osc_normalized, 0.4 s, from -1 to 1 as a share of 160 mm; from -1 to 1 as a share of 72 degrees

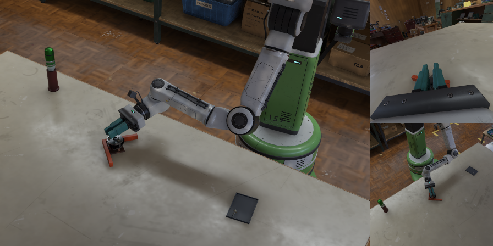R 668 -495 80, 84 -49 -24, -51 -86 0, 14. Base. Camera 1990 243 1349, -73 -26 -63, -36 93 5

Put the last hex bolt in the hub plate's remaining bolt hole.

[-0.008, 0.001, 0.061, 0.000, 0.000, 0.000, 0.70, 0.000, 0.000, 0.000]
